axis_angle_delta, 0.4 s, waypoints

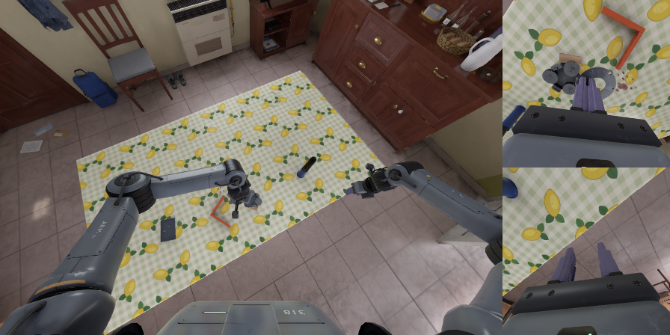R 399 -500 172, 1 0 -100, 0 -100 0, 42. L 369 49 176, 2 1 -100, 34 94 2, 4. Base. Head 0 69. Camera 216 0 983, 36 0 -93, 0 -100 0

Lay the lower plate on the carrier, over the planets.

right position: 0.0 0.0 0.0
left position: 0.2 -6.7 -1.3; rotation: -1.00 -0.06 0.03 0.3; gripper: 0.0
base: 0.0 0.0 0.0
head: -0.1 0.0
